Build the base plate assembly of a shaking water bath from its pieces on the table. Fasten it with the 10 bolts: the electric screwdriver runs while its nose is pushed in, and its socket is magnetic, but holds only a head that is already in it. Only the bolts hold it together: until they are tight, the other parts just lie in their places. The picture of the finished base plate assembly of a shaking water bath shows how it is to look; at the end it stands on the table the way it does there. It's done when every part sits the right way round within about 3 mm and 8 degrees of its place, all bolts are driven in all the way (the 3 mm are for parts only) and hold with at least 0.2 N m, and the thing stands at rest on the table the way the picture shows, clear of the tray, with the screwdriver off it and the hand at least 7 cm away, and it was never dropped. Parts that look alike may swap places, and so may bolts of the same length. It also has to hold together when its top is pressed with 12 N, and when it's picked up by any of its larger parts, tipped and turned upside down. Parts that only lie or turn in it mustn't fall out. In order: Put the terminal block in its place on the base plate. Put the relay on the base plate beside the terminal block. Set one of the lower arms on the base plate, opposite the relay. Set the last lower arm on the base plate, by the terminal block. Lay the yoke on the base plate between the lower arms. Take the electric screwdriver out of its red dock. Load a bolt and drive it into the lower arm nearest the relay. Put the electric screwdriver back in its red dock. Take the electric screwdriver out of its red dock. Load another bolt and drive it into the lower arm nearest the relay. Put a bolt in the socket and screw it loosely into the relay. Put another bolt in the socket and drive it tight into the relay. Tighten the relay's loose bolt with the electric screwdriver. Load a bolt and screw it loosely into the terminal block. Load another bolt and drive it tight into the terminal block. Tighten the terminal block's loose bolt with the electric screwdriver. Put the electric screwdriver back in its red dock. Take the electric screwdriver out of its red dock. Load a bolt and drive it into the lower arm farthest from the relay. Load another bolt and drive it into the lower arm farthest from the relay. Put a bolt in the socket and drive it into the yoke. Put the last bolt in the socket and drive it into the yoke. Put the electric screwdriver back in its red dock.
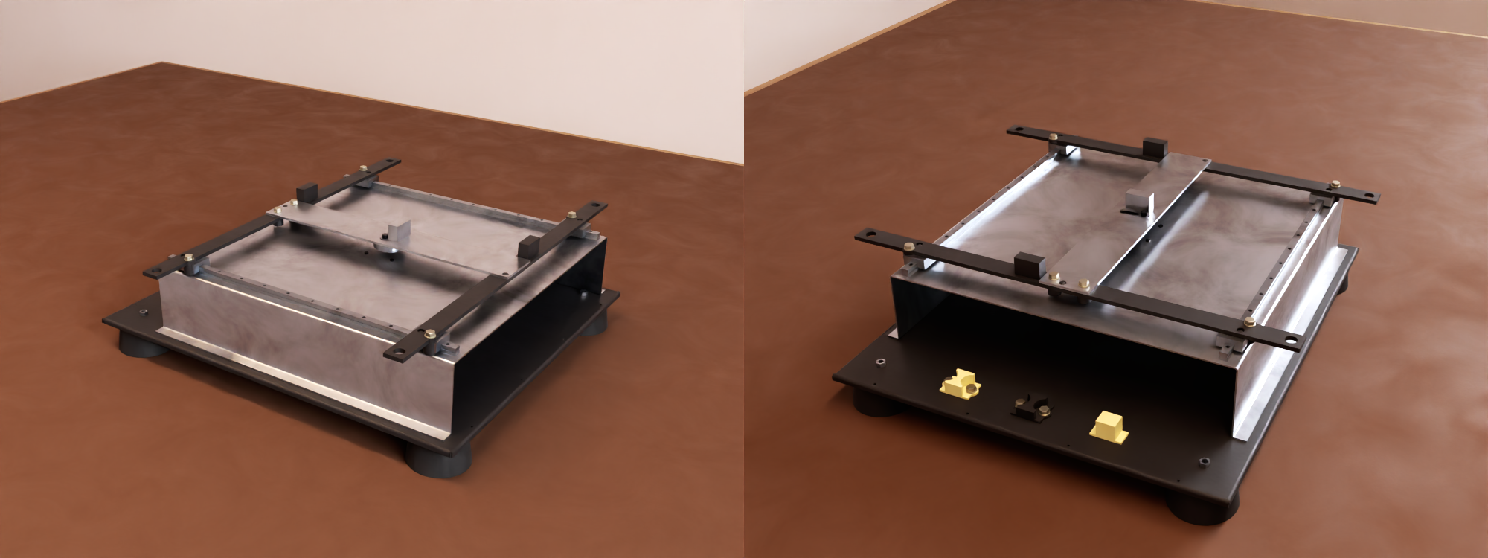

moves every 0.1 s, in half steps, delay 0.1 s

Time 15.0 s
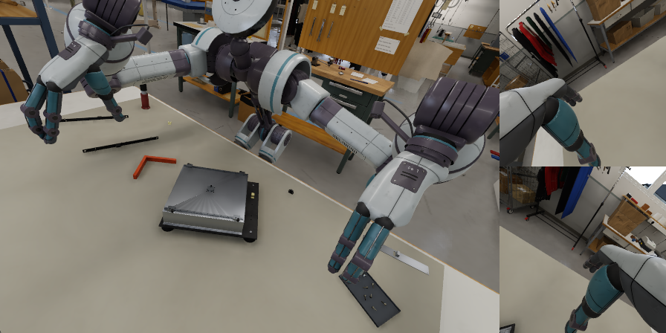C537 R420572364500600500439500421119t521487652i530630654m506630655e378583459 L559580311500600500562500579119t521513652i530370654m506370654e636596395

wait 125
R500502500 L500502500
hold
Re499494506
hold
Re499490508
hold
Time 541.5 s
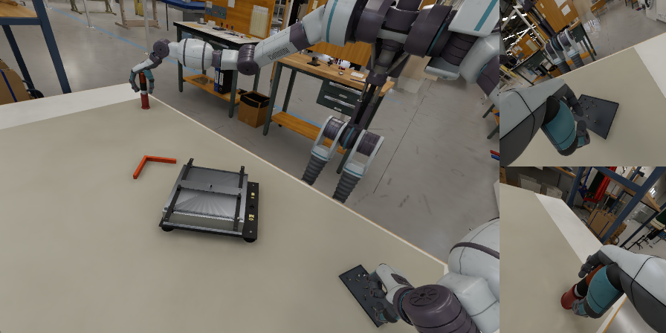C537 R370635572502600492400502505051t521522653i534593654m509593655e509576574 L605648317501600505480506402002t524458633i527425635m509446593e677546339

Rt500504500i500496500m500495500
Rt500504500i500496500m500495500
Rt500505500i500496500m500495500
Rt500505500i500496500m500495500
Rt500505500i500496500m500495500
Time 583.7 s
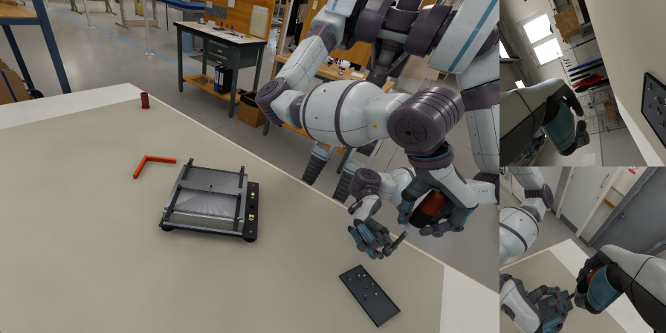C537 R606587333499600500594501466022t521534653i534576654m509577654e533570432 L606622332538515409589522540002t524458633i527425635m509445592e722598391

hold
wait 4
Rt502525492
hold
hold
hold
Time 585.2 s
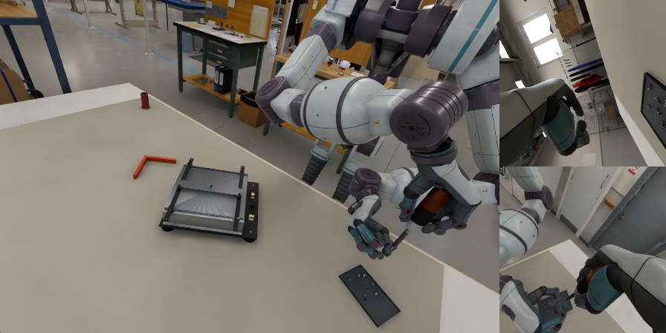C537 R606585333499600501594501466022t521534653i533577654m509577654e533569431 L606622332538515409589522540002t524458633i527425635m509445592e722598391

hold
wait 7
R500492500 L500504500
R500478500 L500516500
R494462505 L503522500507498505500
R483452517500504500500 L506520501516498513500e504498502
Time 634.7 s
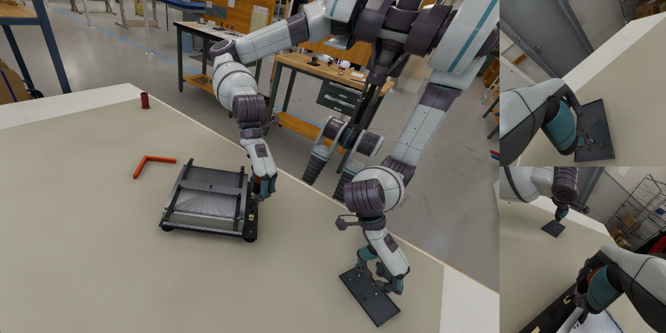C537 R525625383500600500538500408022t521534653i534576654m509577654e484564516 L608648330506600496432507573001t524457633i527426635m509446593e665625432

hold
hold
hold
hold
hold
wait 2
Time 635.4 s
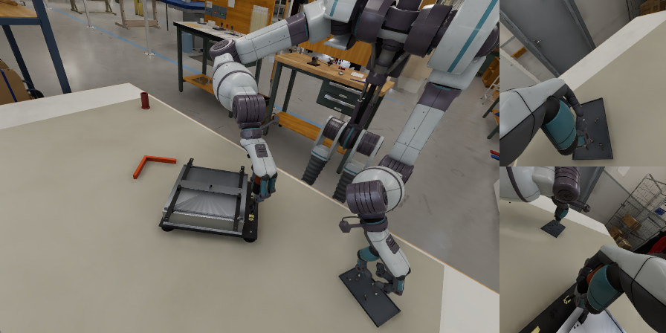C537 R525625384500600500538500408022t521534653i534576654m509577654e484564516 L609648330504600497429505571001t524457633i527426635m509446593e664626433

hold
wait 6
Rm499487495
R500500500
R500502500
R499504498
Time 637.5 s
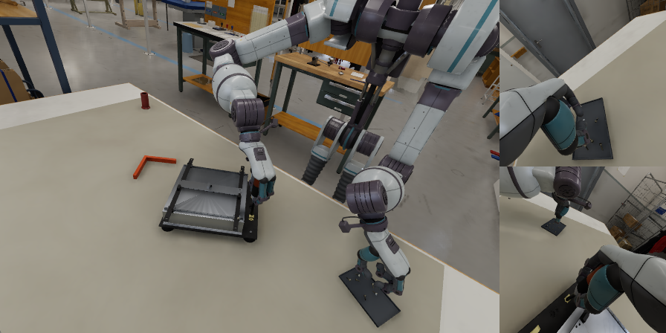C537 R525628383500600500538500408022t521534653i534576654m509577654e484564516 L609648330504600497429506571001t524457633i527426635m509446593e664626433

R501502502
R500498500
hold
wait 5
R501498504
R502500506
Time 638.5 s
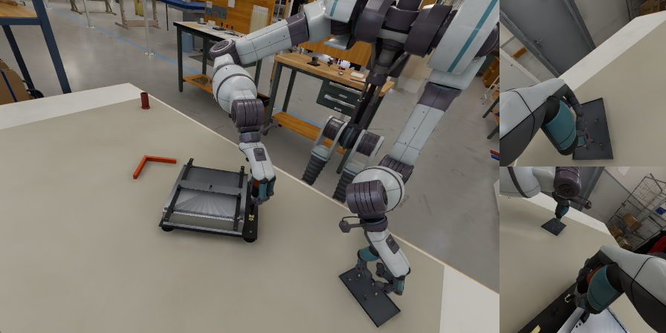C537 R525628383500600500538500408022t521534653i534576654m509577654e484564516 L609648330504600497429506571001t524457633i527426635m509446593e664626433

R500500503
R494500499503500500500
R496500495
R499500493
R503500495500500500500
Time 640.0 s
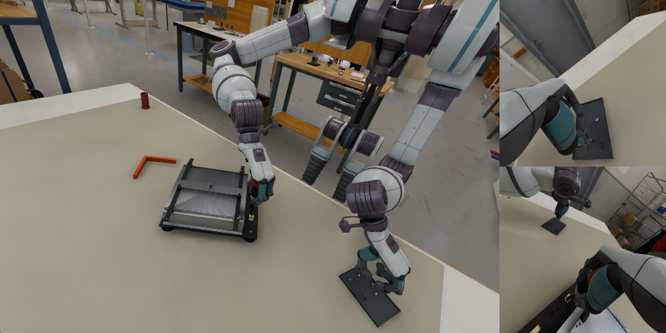C537 R524628383500600501538501407022t521534653i534576654m509577654e484564515 L609648330504600497429506571001t524457633i527426635m509446593e664626433

R502500506
R499502506
R497502503
R496502498
R497502497
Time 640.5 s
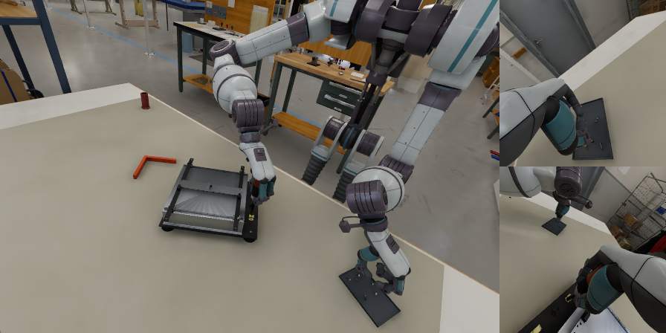C537 R525628384500600500538500408022t521534653i534576654m509577654e484564516 L609648330504600497429506571001t524457633i527426635m509446593e664625433

R500500497
R503500497
hold
R500502500
R498502501
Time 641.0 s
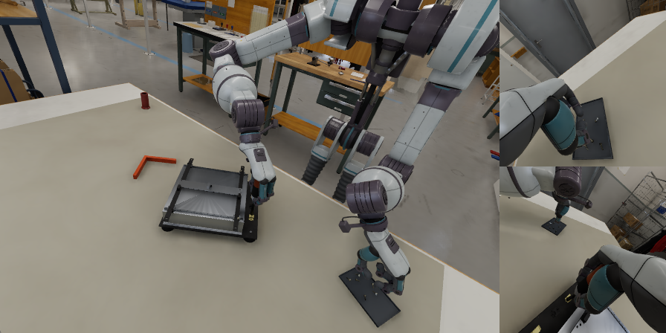C537 R525628383500600501538501408022t521534653i534576654m509577654e484564515 L609648330504600497429506571001t524457633i527426635m509446593e664626433

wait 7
R500504500
R500506500
hold
R498506501
hold
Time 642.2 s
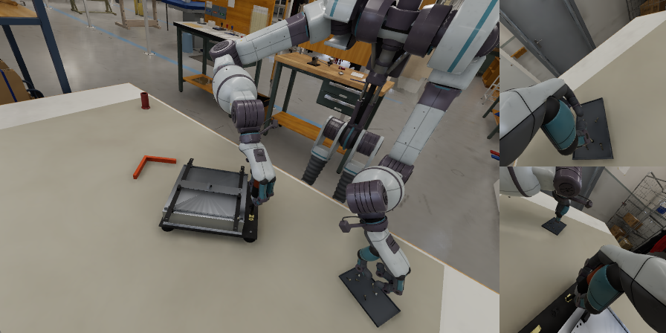C537 R525629384500600500538500408022t521534653i534576654m509577654e484564516 L609648330504600497429506571001t524457633i527426635m509446593e664626433

R500506500
hold
R500506500
hold
R500506500
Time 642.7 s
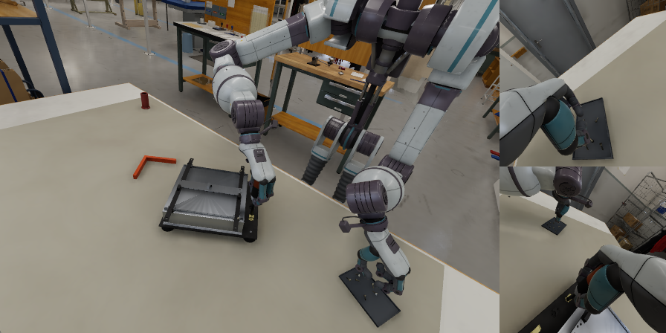C537 R525629384500600500538500408022t521534653i534576654m509577654e484564516 L609648330504600497429506571001t524457633i527426635m509446593e664626433

hold
hold
hold
R499506498
hold
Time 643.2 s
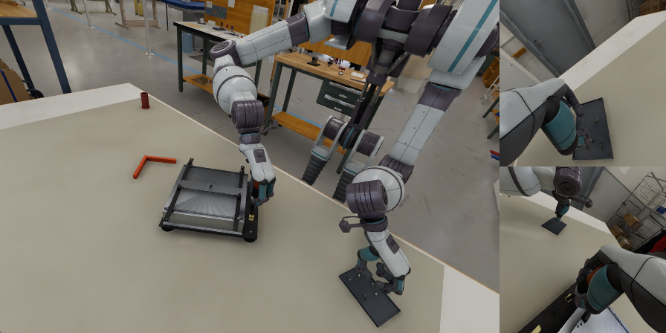C537 R525629384500600500538500408022t521534653i534576654m509577654e484565516 L609648330504600497429506571001t524457633i527426635m509446593e664626433

hold
hold
hold
hold
R501506502
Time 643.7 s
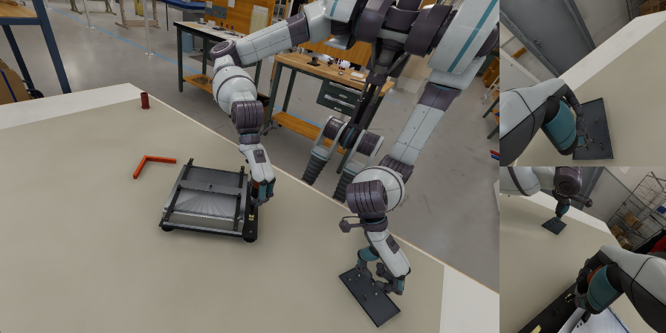C537 R525629383500600501538501408022t521534653i534576654m509577654e484565515 L609648330504600496429506571001t524457633i527426635m509446593e664626433

hold
R500504500
R500500500
R500496500
hold
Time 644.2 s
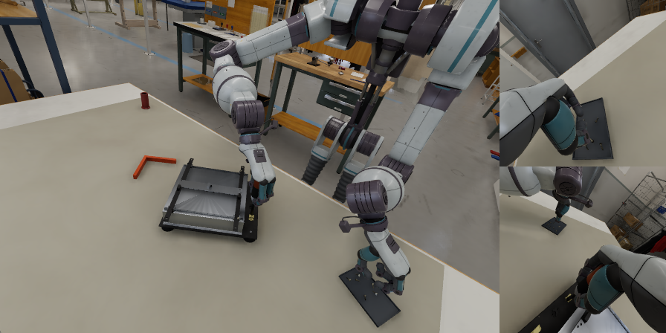C537 R525629384500600500538501408022t521534653i534576654m509577654e484565516 L609648330504600497429506571001t524457633i527426635m509446593e664626433

hold
hold
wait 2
R500498500
R500496500
R500492500
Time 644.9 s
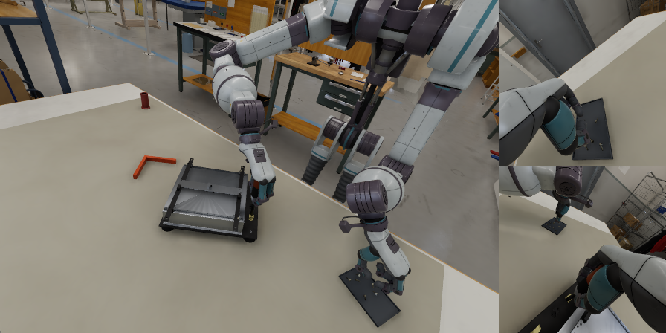C537 R525629384500600500538500408022t521534653i534576654m509577654e484565516 L608648330504600496429506571001t524457633i527426635m509446593e664626433

R499488498
R499484498
R501480502
R501474502
R500472500
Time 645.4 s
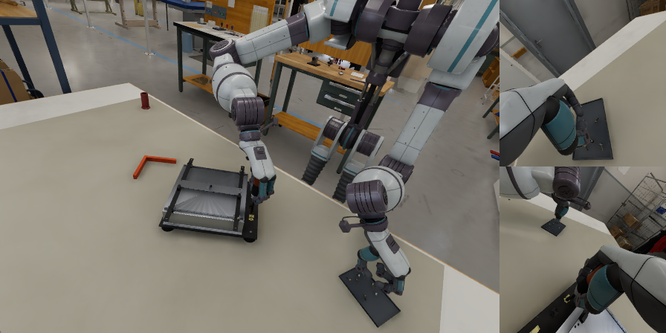C537 R525626383500600500538500408022t521534653i534576654m509577654e484564516 L609648330504600497429506571001t524457633i527426635m509446593e664626433

R500476500
hold
R501496502
hold
hold
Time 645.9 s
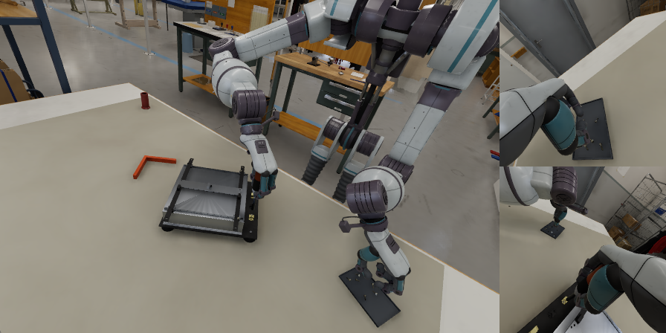C537 R525622383500600500538500408022t521534653i534576654m509577654e483562516 L609648330504600497429506571001t524457633i527426635m509446593e664626433

hold
R500498500
hold
hold
hold
hold
hold
hold
hold
Rt501525492
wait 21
Rm500487494
hold
hold
hold
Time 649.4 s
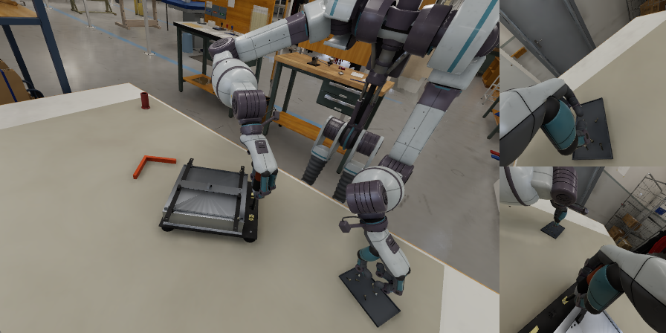C537 R525622383500600500538500408022t521534653i534576654m510577654e483562516 L609648330504600497429506571001t524457633i527426635m509446593e664626433

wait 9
Rt502525492
hold
hold
hold
hold
hold
hold
L502500499500508500500
L500500497500518500500
L502500496498528501500
L501498494498534501500e557500495
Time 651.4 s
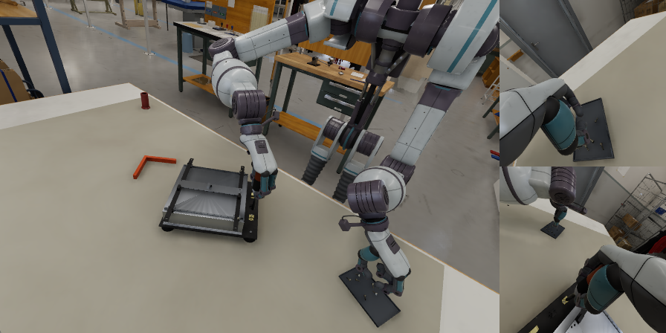C537 R525622383500600500538500408022t521534653i534576654m510577654e483562516 L609649330504600496434506575001t524457633i527426635m509446593e666626433

L502498493498536501500e580494472
L502500493498536501500e589490464
L503502495500538503500
L502500496500538503500e552496501
L501498494500536503500
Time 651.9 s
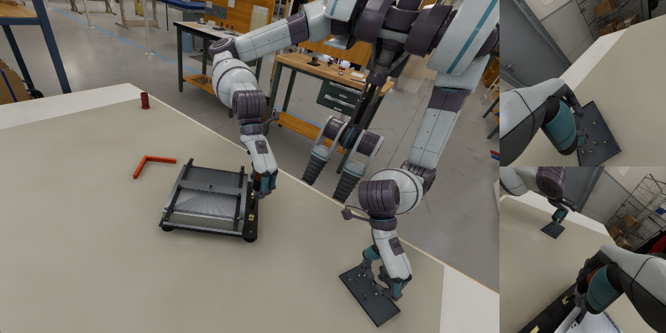C537 R525622383500600501538501408022t521534653i534576654m510577654e483562516 L609649328503600494463507593001t524457633i527426635m509446593e685624427

L501500494500536503500
L502498493500538503500
L502500493500538503500
L502500493498536504500
L502498496498536504500
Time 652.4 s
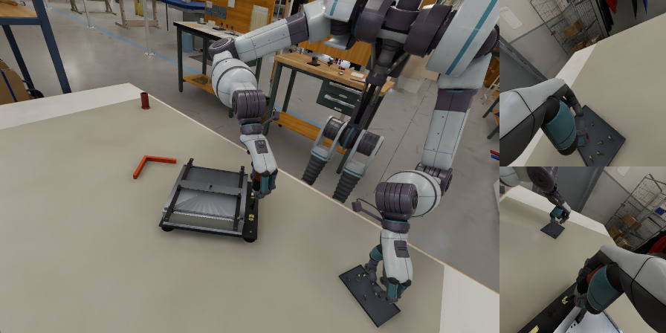C537 R525622383500600500538500408022t521534653i534576654m510577654e483562516 L609648327500600493497507600001t524457633i527426635m509446593e699621424

L501498494498538501500
L501500492500538503500e564468464
L502502493500536503500
L502500493500536503500
L502500493500538503500
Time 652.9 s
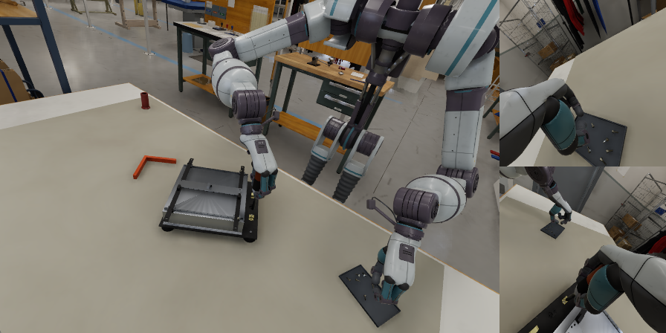C537 R525622383500600500538500408022t521534653i534576654m510577654e483562516 L609649325497600492531508595001t524457633i527426635m509446593e715614416

L502498493500538503500
L502498493500538503500
L502500493500536503500
L504500492501536502500
L504498492501538502500
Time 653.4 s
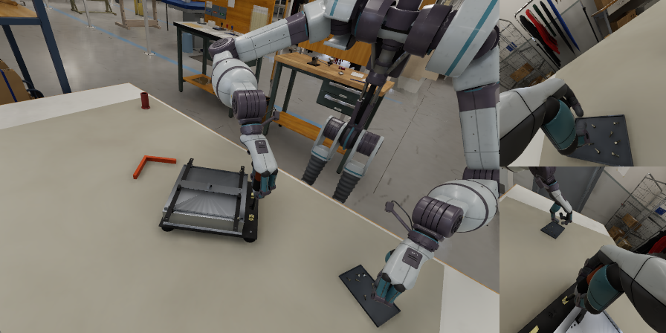C537 R525622383500600500538500408022t521534653i534576654m510577654e483562516 L609649323494600493562509578001t524457633i527426635m509446593e728603405

L501498492500538503500
L501498492500536503500
L502500493501536502500
L501500492501538502500
L501498492503538503500
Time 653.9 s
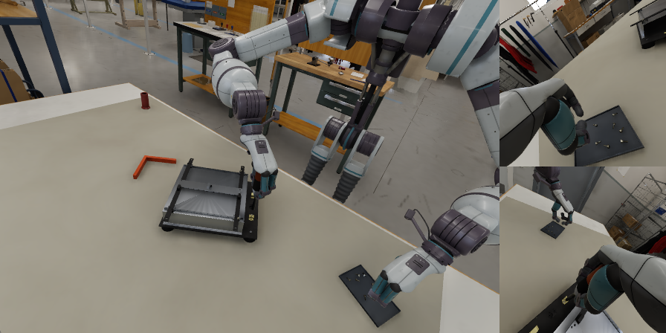C537 R525622383500600500538501408022t521534653i534576654m510577654e483562516 L609649322492600495585510552001t524457633i527426635m509446593e737588391

L502498490501536504500
Rt503526492 L502498490500536503500
L501498492500538500500
L499498493501538502500
L501498492501536502500
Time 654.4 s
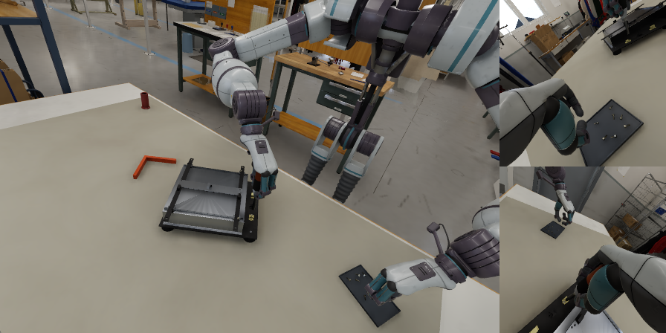C537 R525622383500600501538501408022t522534653i534576654m510577654e483562516 L609648320490599497597511520001t524457633i527426635m509446593e737577378

L501500494501530502500
L499500496500524500500
L500500497500514500500
hold
Rt502525492
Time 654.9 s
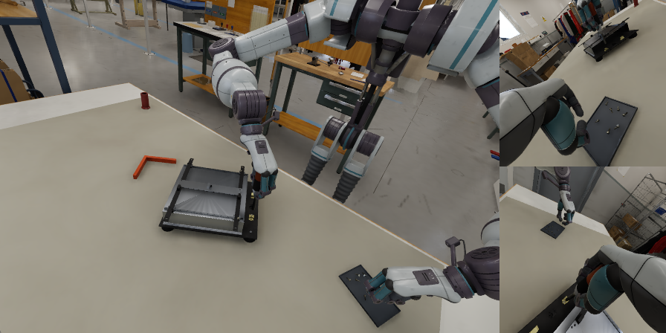C537 R525622383500600501538501408022t522534653i534576654m510577654e483562516 L609648319488599500599512495001t524457633i527426635m509446593e733576374

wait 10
Ri498491497
hold
hold
Rt501525492
Rm498487494
hold
hold
hold
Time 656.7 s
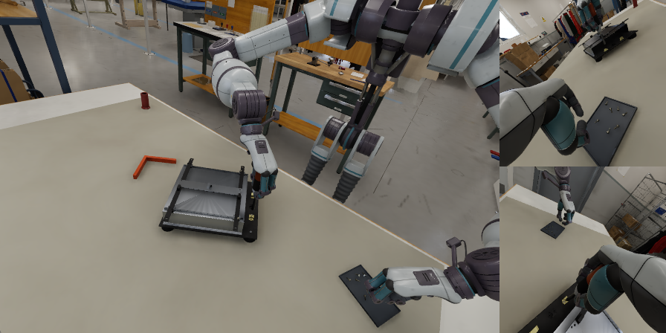C537 R525622383500600500538500408022t522534653i534576654m509577654e483562516 L609648319488599500599512495001t524457633i527426635m509446593e733576374

L501500502500496500500
L500500503500486500500
L499500506500476500500
L499498506502468499500
L499498506500464500500
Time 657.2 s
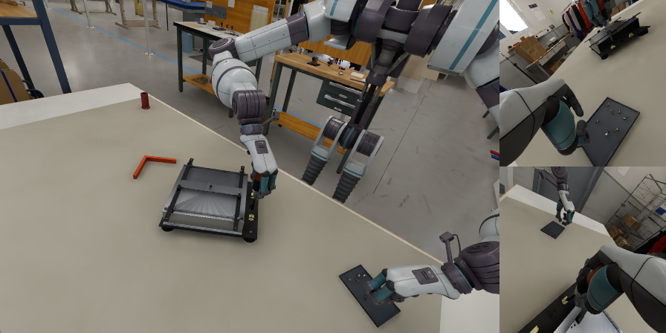C537 R525622383500600500538500408022t522534653i534576654m508577654e483562516 L609648319489599499599511508001t524457633i527426635m509446593e735576376

L499500508500464500500
L499502508500464500500
L498500507500462500500
Rt501525492 L499500508500462500500
L499500508500464500500e492552550
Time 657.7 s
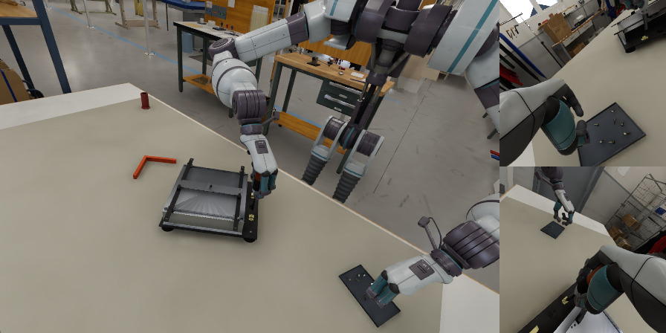C537 R525622383500600500538500408022t522534653i534576654m508577654e483562516 L609648321490599497590510542001t524457633i527426635m509446593e739579382

L498500510500464500500
L499500508499462498500
L499500506500462497500
L499500508500462497500
L499500508499462498500
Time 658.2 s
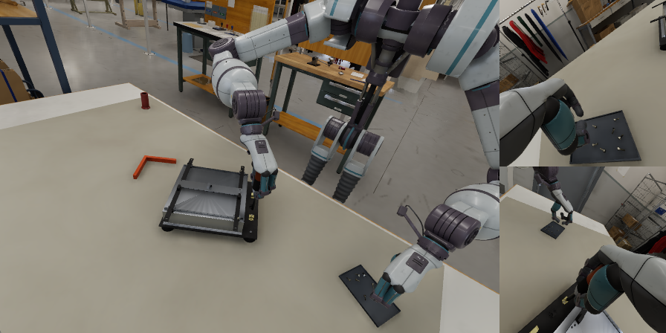C537 R525622384500600500538500408022t522534653i534576654m508577654e483562516 L609648322491600495570510571001t524457633i527426635m509446593e735593396

L499502508500462497500
Rt500525492 L498502507500464497500
L498502507500464497500
L499502508500462497500
L499500508500462497500
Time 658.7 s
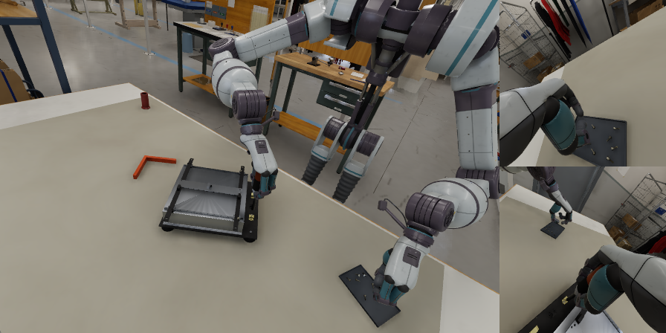C537 R525622383500600500538500408022t521534653i534576654m508577654e483562516 L609648324494600493541509591001t524457633i527426635m509446593e724607409

L499500508500464497500
L499502508500464497500
L498502507502462496500
L496502508502462496500
L496500508500462497500e439522520
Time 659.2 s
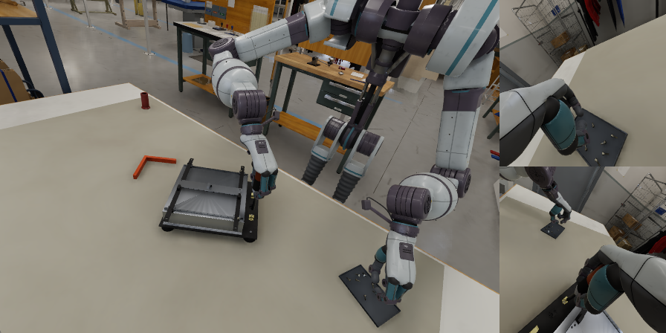C537 R525622383500600501538501408022t521534653i534576654m508577654e483562516 L609648326497600493507507600001t524457633i527426635m509446593e709617419

L496502508500464497500
L498500507502464496500
L499502508502464496500
L498502507502462496500
L496502508503462497500
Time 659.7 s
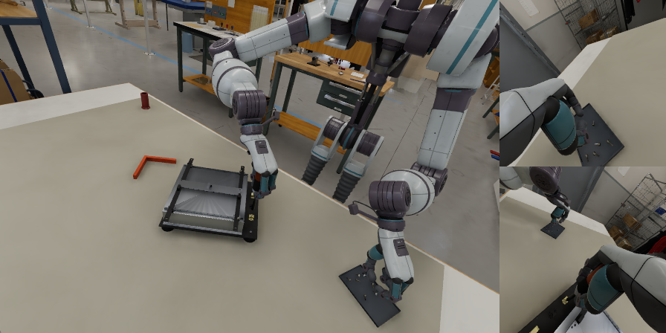C537 R525622383500600501538501408022t521534653i534576654m508577654e483562516 L609648327500600493472507596001t524457633i527426635m509446593e693623425

L496500508503464497500
L498500507502464496500e440506502
L498502507502462496500
L496502508503462497500
L495500507502466499500
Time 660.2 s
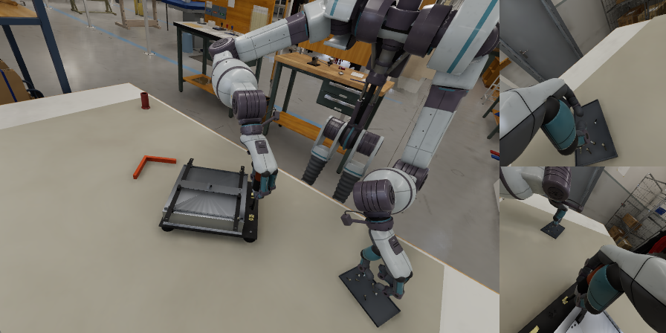C537 R525622383500600501538501408022t521534653i534576654m508577654e483562516 L609648329503600495440506580001t524457633i527426635m509446593e676625428

L497502505503474497500
L498502504503482497500
hold
hold
hold
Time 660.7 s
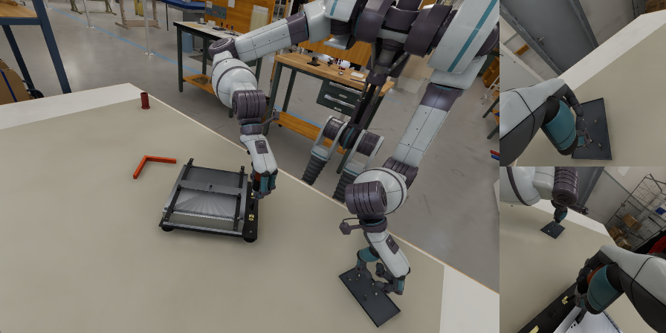C537 R525622383500600501538500408022t521534653i534576654m508577654e483562516 L608649330504600497427505568001t524457633i527426635m509446593e666625429

hold
hold
hold
Ri498490497
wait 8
L502502499
L498510491
L495522484e500498490
L491536476
L492542473
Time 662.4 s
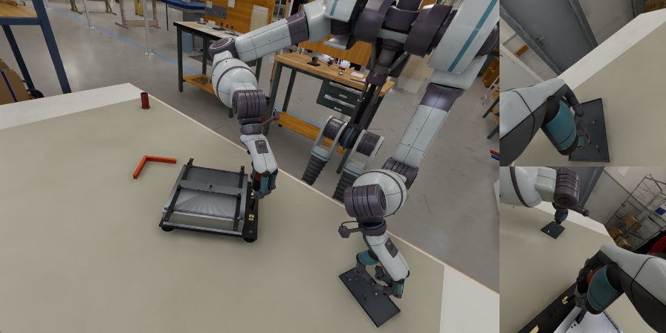C537 R525622384500600500538500408022t521534653i533576654m508577654e483562516 L608651328504600497427505568001t524457633i527426635m509446593e666625428

L493540482
L498532494
L500520500
L500510500
L500506500
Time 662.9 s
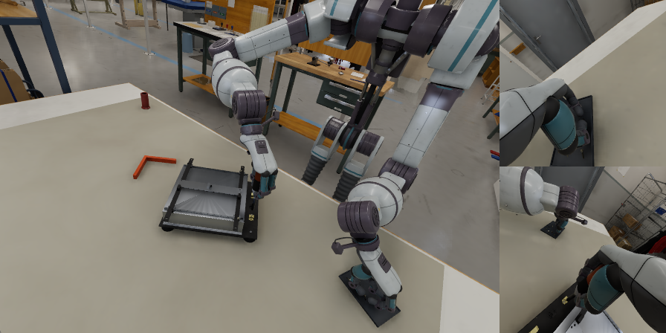C537 R525622383500600501538501408022t521534653i533576654m508577654e483562516 L607660325505600497427505568001t524457633i527426635m509446593e664624427

L500506503
hold
L500502500
Lt500501500
hold
hold
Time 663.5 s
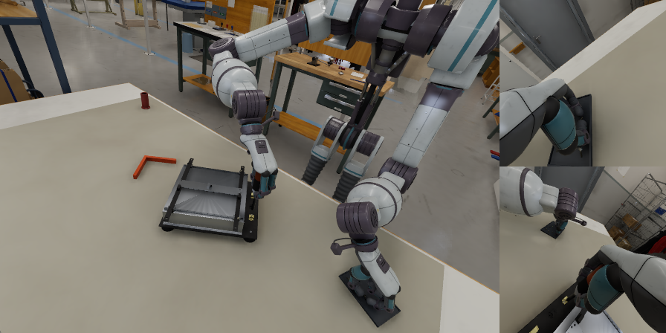C537 R525622384500600500538500408022t521534653i533576654m508577654e483562516 L606661325504600497427505568001t524457633i527426635m509446593e664624427

Lt500499500i500502500
Lt500496500i500504500
hold
L500500500t500496500i500504500
Lt500497501i500504501
Rt500525492 Lt500497501i500504501
Lt500497500i500504500
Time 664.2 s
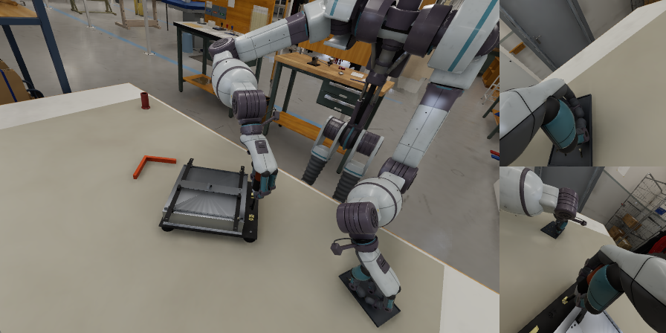C537 R525622383500600500538500408022t521534653i533576654m508577654e483562516 L606661325504600497427505568000t524453633i527431635m509446593e664624427

L501496502t500500499i500501500
L501490502t500497498i500503498m500500498
L502478499i501503498m500501496
L502470499e505498491
L500472500m500500496
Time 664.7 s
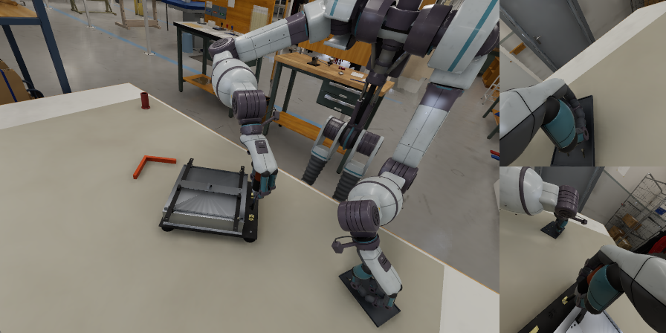C537 R525622383500600500538500408022t520534653i533576654m508577654e483562516 L607659325504600497427505568000t524452633i528434635m509446591e664624427

L500478500m500500496
L500488500m500500496
Lm500500496
Lm500500496
hold
